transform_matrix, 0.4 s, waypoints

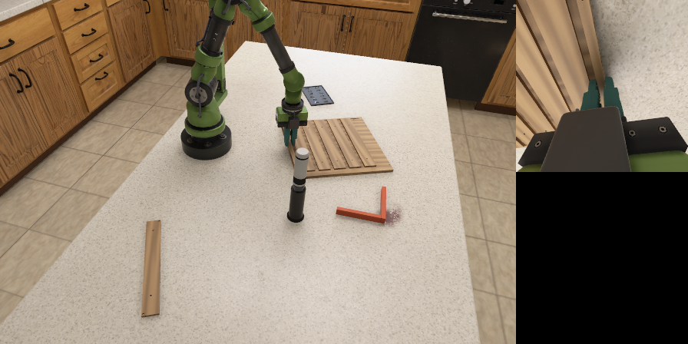R 273 67 31, 0 0 -100, -91 -41 0, 11. Camera 465 -930 772, -22 72 -66, 95 30 1
matrix: 0.412 -0.911 0.003 0.273 -0.911 -0.412 -0.001 0.067 0.002 -0.002 -1.000 0.031; gripper: 0.011

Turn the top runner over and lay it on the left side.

matrix: 0.411 -0.912 0.003 0.274 -0.912 -0.411 -0.001 0.067 0.002 -0.002 -1.000 0.024; gripper: 0.008
